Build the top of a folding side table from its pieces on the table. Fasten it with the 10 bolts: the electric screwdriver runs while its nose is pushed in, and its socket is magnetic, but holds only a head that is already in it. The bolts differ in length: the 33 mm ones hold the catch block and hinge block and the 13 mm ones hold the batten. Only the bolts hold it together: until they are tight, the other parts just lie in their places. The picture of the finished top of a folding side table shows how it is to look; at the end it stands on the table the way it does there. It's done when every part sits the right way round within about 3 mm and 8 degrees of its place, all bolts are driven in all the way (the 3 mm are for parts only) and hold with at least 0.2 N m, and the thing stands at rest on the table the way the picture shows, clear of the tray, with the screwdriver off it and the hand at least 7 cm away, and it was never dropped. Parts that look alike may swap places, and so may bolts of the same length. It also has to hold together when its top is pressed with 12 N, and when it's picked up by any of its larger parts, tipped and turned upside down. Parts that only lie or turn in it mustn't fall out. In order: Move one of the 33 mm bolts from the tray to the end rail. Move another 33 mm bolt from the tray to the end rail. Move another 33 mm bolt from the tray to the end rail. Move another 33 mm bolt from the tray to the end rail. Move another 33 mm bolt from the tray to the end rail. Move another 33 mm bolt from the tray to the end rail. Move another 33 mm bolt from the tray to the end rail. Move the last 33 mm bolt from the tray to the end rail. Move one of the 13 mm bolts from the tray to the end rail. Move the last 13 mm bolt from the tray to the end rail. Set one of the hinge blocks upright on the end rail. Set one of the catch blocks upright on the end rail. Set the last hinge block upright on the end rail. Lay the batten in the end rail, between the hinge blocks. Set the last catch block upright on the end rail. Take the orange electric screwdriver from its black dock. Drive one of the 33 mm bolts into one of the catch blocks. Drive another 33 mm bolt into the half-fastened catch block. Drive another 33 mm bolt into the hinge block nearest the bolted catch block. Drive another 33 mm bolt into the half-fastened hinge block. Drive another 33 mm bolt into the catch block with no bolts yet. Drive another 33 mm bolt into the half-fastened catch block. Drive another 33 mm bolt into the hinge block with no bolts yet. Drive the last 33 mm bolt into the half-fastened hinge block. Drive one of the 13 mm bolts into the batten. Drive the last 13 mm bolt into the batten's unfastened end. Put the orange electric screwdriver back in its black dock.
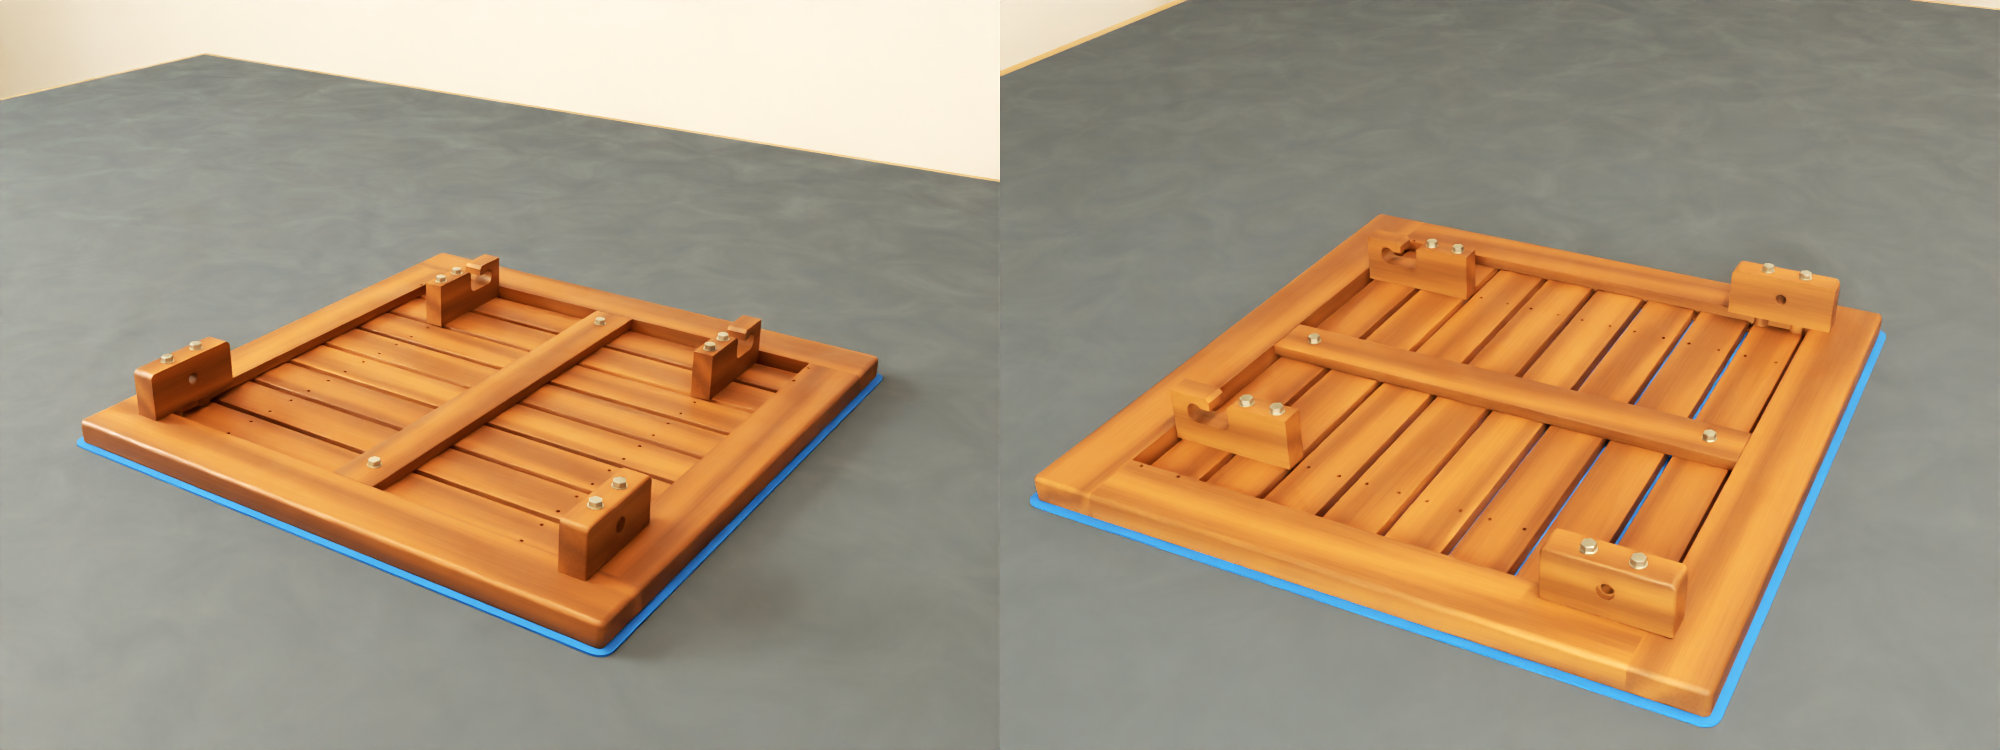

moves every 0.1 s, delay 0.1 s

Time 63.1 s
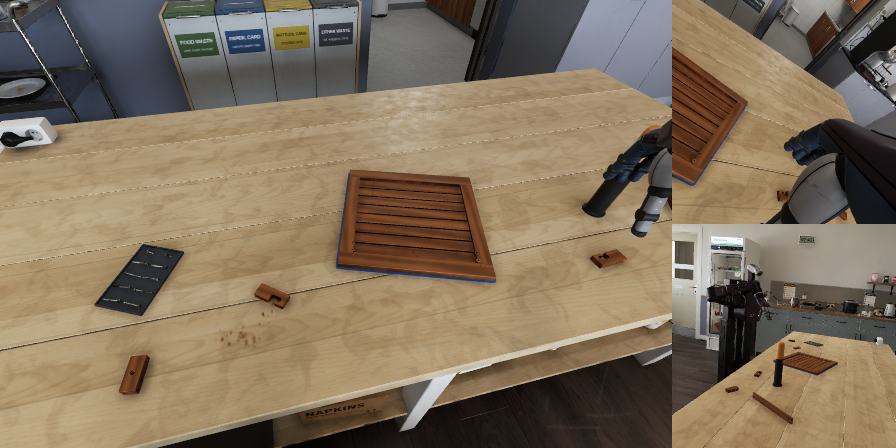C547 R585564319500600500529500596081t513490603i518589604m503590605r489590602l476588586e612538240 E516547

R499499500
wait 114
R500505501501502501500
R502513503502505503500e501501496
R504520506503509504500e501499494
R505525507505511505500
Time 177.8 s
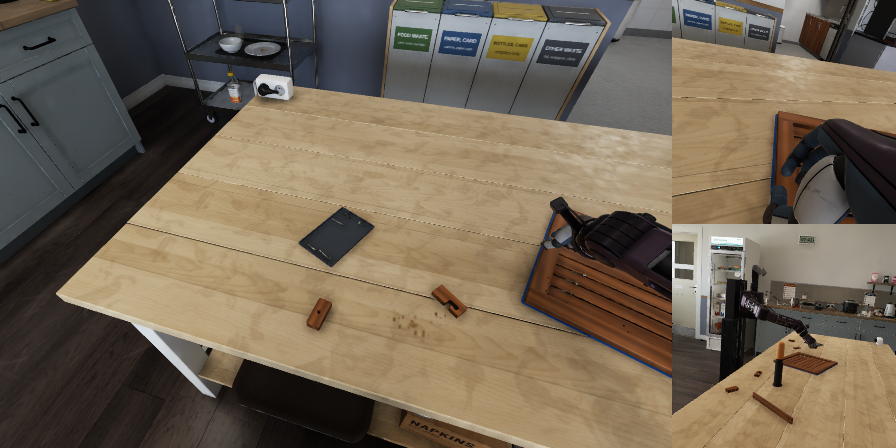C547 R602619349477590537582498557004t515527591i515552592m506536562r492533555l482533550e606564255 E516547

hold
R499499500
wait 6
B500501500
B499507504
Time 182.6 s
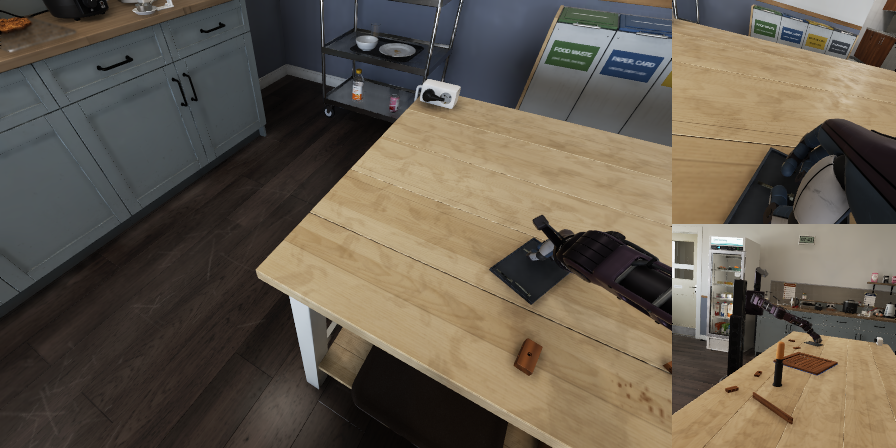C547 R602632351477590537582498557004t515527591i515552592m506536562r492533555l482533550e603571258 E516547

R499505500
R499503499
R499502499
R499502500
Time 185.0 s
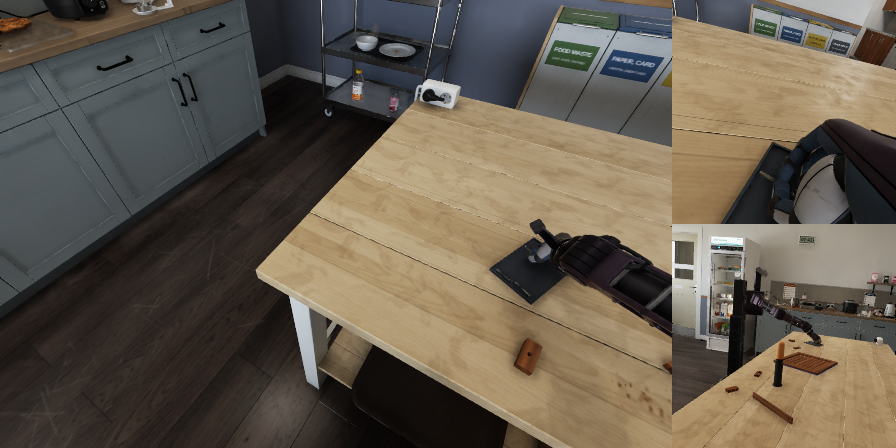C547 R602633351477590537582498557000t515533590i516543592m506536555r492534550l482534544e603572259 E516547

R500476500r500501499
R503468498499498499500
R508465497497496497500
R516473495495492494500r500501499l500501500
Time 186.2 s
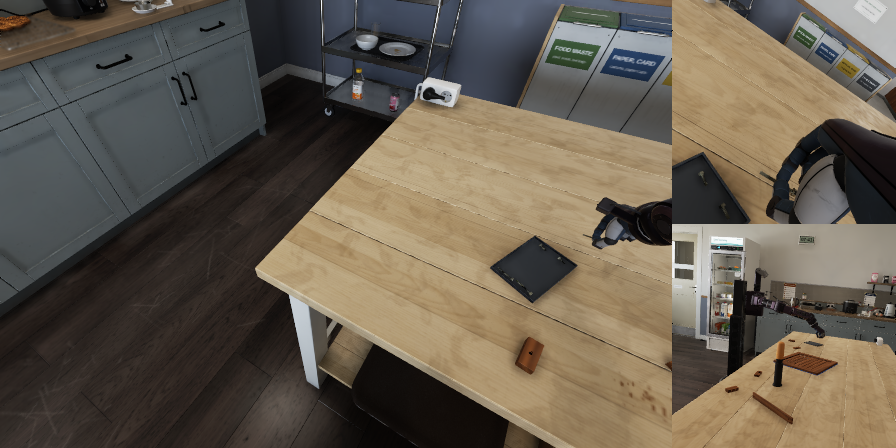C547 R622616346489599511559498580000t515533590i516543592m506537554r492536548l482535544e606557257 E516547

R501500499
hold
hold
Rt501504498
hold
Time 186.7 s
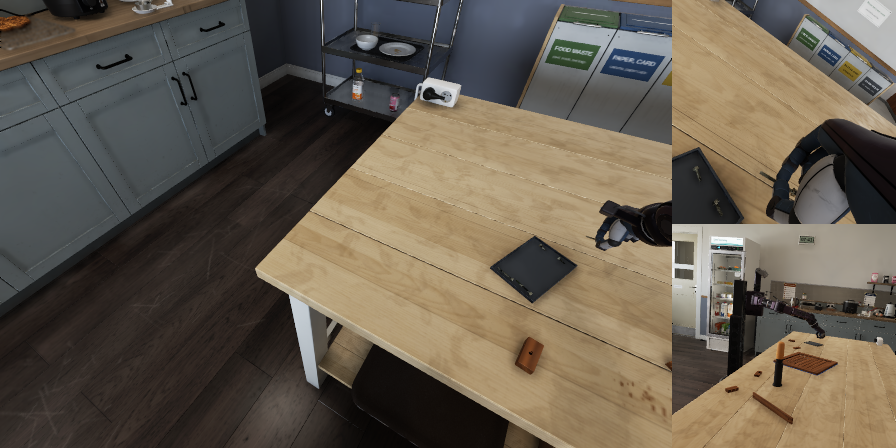C547 R623616346490599510558497581000t515533590i516543592m506537554r492536548l482535544e606558257 E516547

hold
hold
hold
B500497498
B502489493
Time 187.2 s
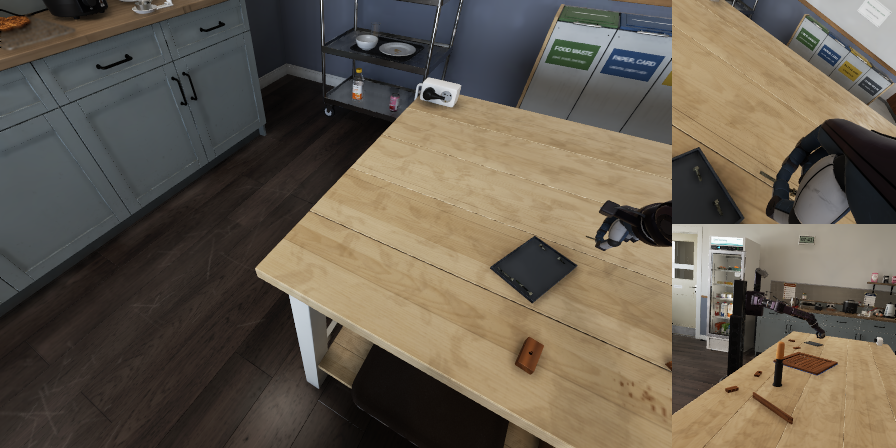C547 R623616346490599510558497581000t515532590i516543591m506537554r492536548l482535544e606558257 E516547

B503478487
B504467481
B505458476
B506451471
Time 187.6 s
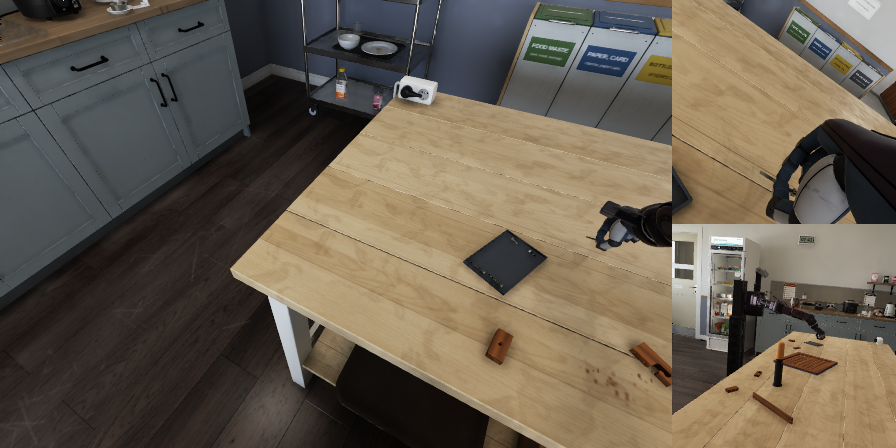C547 R623616345490599510558497581000t515532590i516543591m506537554r492536548l482535544e605558258 E516547

B507446467
B507444466
B507443466
B506444467
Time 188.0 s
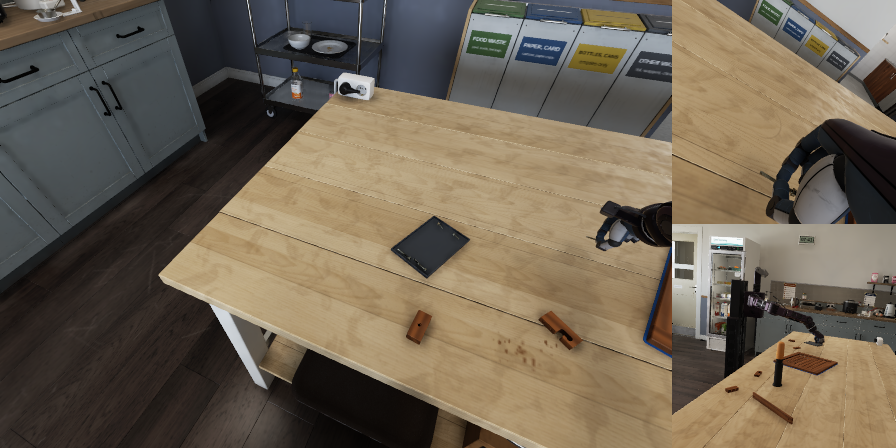C547 R623617345490599510558498581000t515532590i516543591m506537554r492536548l482535544e603558258 E516547

B506448469
B505454472
B505462477
B504471483
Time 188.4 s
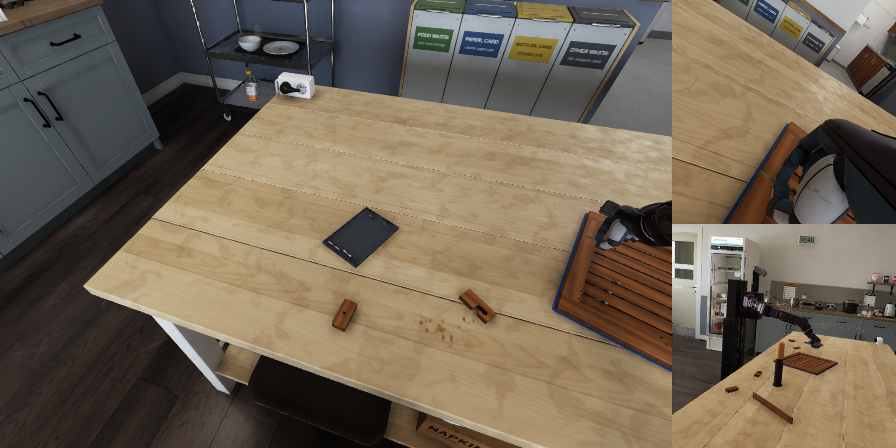C547 R622617346490599510558498581000t515532590i516543591m506537554r492536548l482535544e603558258 E516547

Ri500497499 B503481489
hold
hold
hold
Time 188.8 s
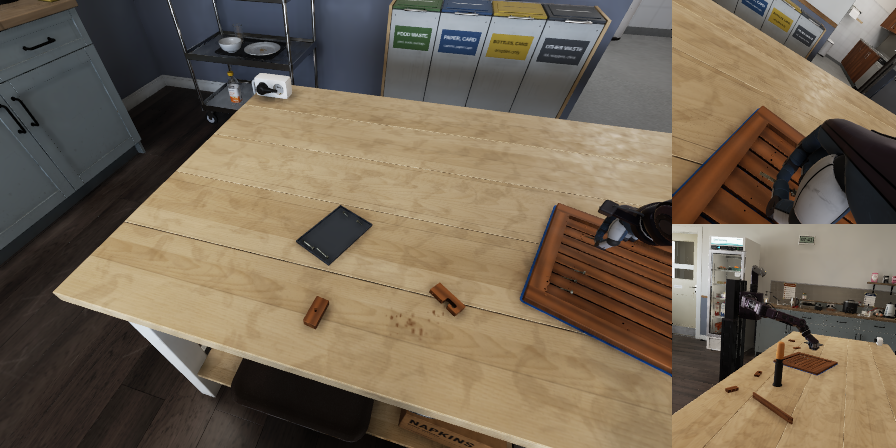C547 R622617346490599510558498581000t515532590i516543592m506537554r492536548l482535544e606557257 E516547

hold
hold
Rt502505497
hold
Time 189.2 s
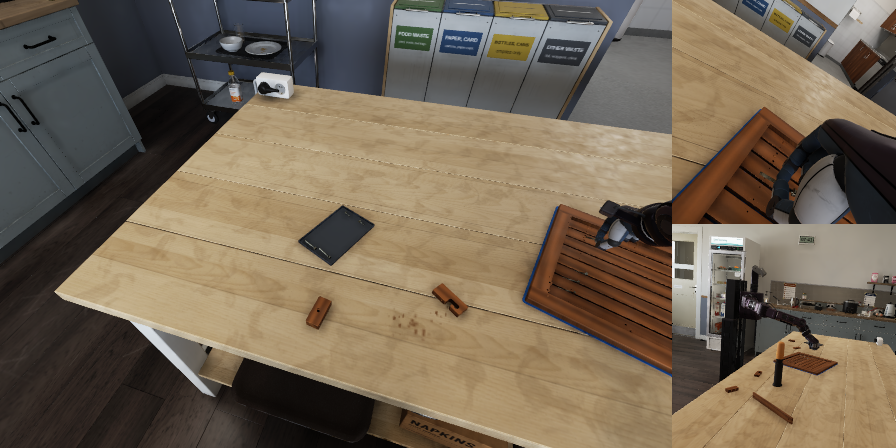C547 R623616346490599510558497581000t515532590i516543592m506537554r492536548l482535544e606558257 E516547

hold
hold
hold
hold
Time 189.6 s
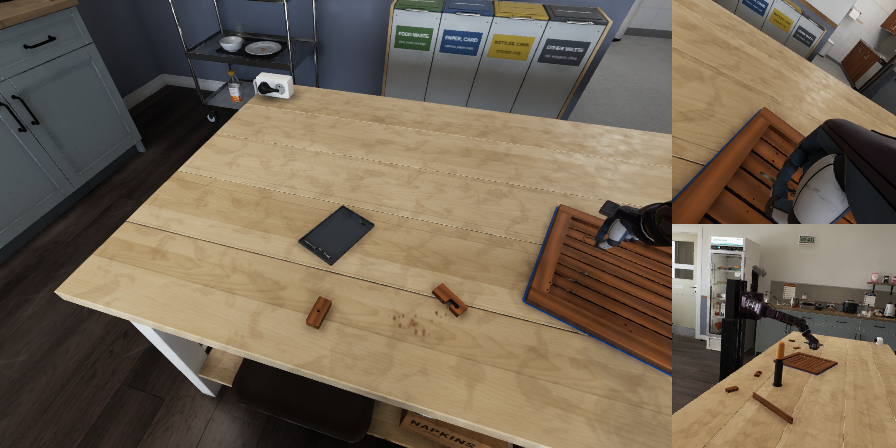C547 R623616346490599510558497581000t516532590i516543592m506537554r492536548l482535544e606558257 E516547

hold
hold
hold
Rt500505498
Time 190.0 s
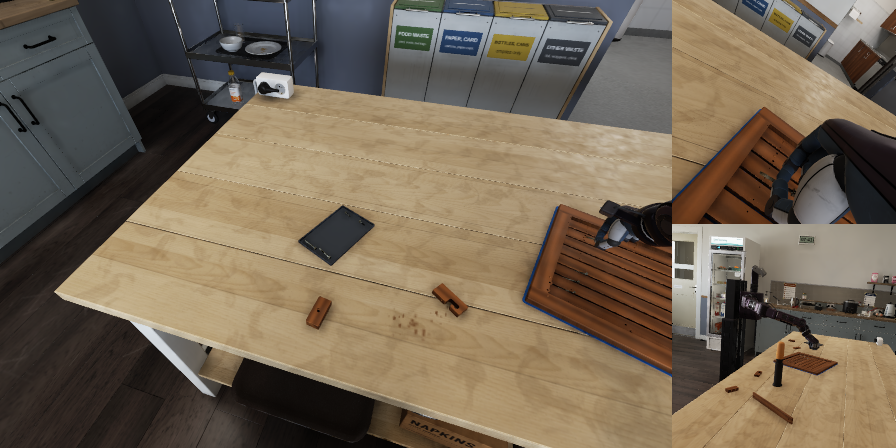C547 R623616346490599510558497581000t516532590i516543592m506537554r492536548l482535544e606558257 E516547

hold
R499503499
R499512499i501497498
R500520499
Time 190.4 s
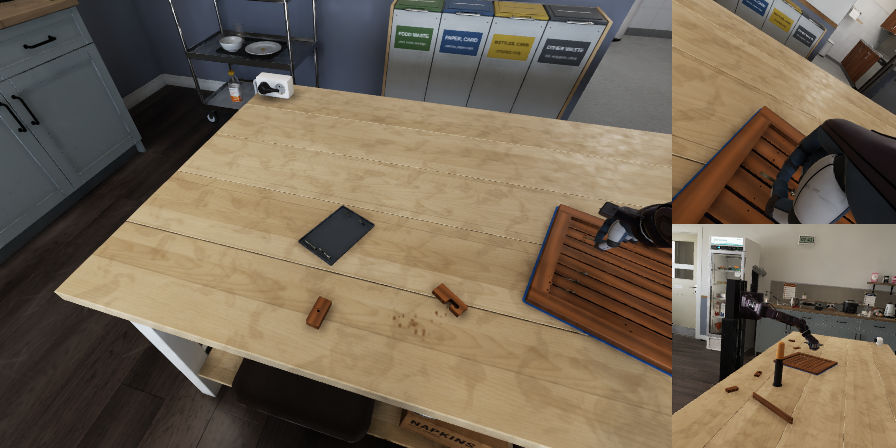C547 R623619346490599510558498581000t516533591i516543592m506537554r492536548l482535544e606559257 E516547

R501523499
R500522499499501500500
R500517499
R499512499
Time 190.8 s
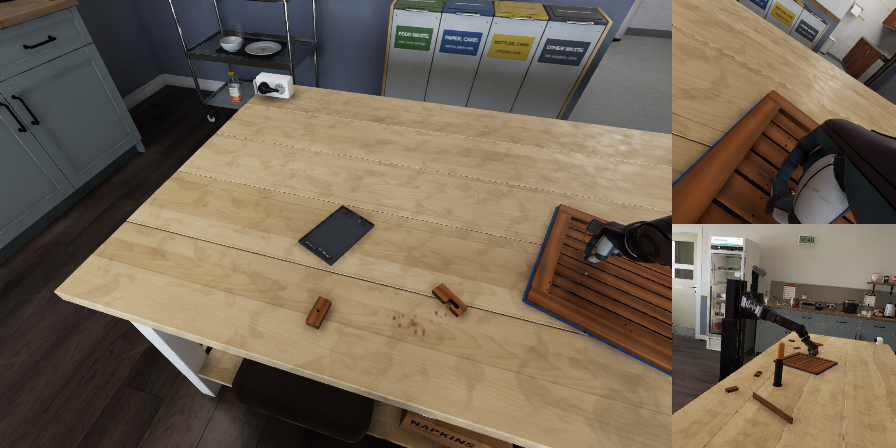C547 R623627345490599509559498581000t516533590i516543592m506537554r492536548l482535544e605563258 E516547

R499508499
R499505500
R499504500
R499503499
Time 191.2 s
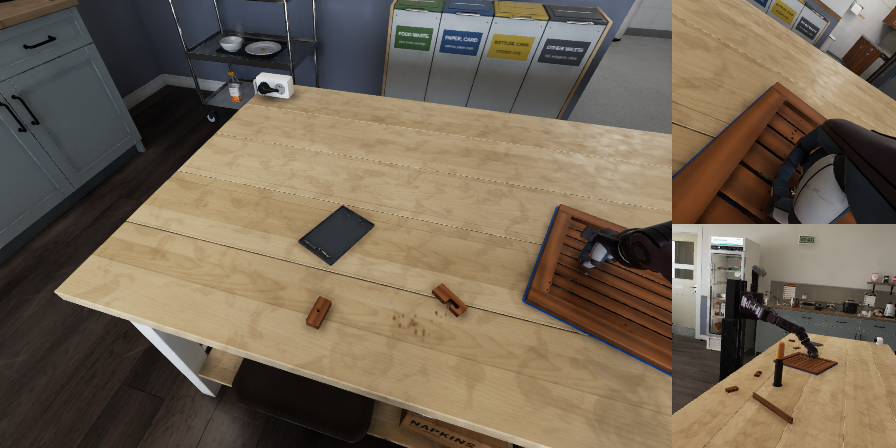C547 R623631345490599509559498581000t516533590i516543592m506537554r492536548l482535544e604565259 E516547

R499502499
Rt500502499i500498499
R498500499t500501500i500499500
R498500500t500498500i500502500
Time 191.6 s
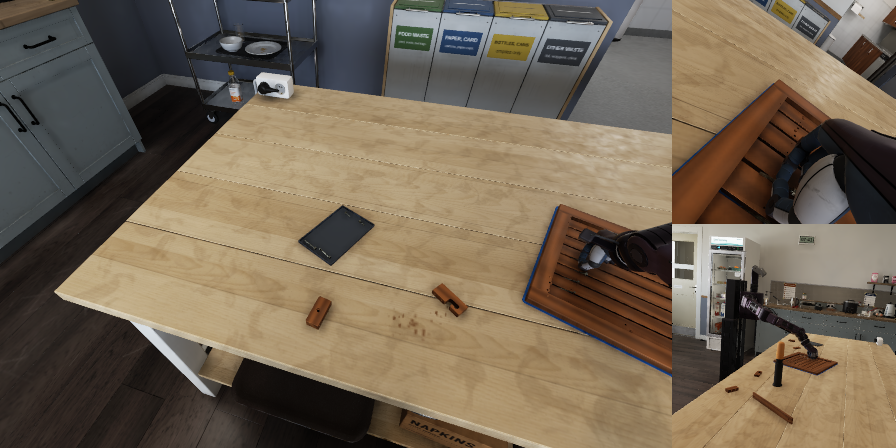C547 R623632345490599509559498581000t516533590i516543592m506537554r492536548l482535544e604566260 E516547

R496500502t500496500i500504500
R495499505
R497499505t499499500i499504500m500499503r500499502l500500501
R498499504i499502500m500500505r500499504l500500502
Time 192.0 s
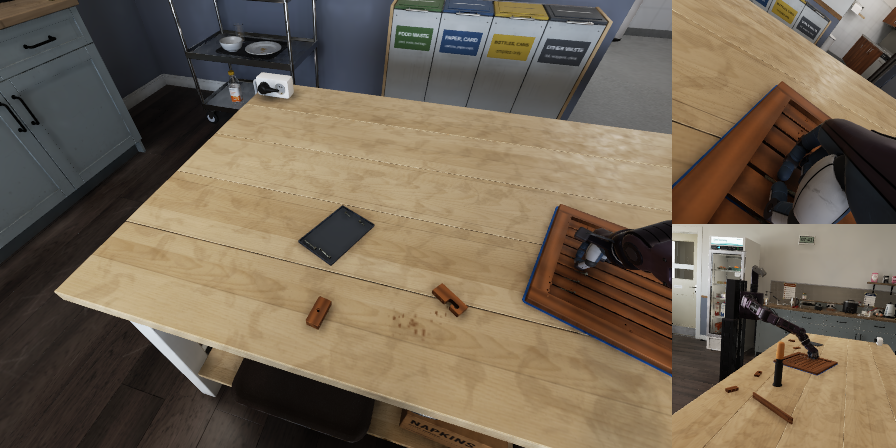C547 R622632347490599509559498581000t516530591i516547592m506537554r492536548l482535544e603566261 E516547

R498499501m500500505r500499503l500498504
R498499498m499500505l500499503
R496498494r500500502
R494498493l500500501
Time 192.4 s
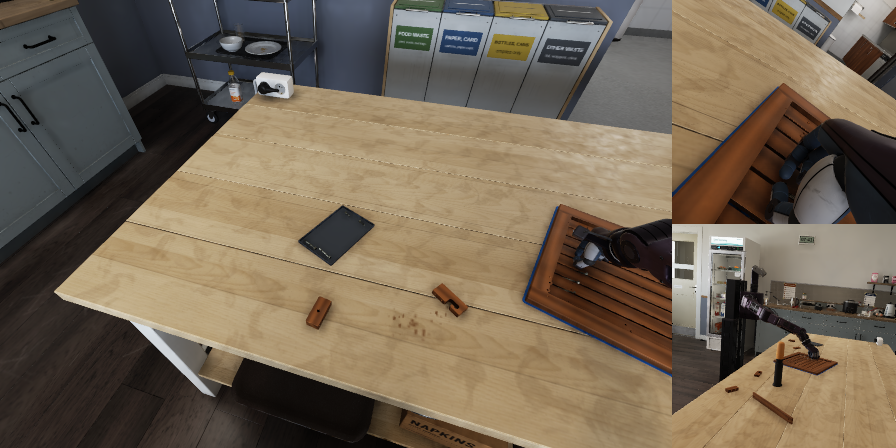C547 R622632347490599509559498581000t515530591i515549592m505536561r492534552l482534548e602566261 E516547

R496499495m500500501l500500501
Rr500499503l501499502
hold
hold
